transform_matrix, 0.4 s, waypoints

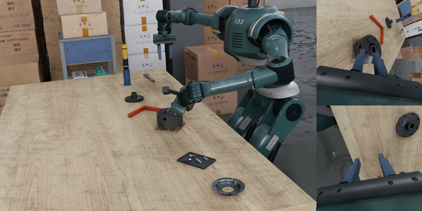R 368 -302 203, 0 0 -100, 100 0 0, 46. L 491 245 117, 19 -83 -52, -62 -51 60, 23. Base. Camera 894 1738 660, -21 -92 -32, -97 24 -6
right matrix: -0.002 1.000 -0.002 0.368 1.000 0.002 -0.001 -0.302 -0.001 -0.002 -1.000 0.203; gripper: 0.046
left matrix: 0.763 -0.617 0.192 0.491 -0.205 -0.514 -0.833 0.245 0.613 0.596 -0.519 0.117; gripper: 0.023
base: 0.000 0.000 0.000

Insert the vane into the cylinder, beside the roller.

right matrix: -0.002 1.000 -0.001 0.368 1.000 0.002 -0.001 -0.302 -0.001 -0.001 -1.000 0.203
left matrix: 0.333 -0.915 0.226 0.501 -0.122 -0.279 -0.952 0.202 0.935 0.290 -0.204 0.123; gripper: 0.010
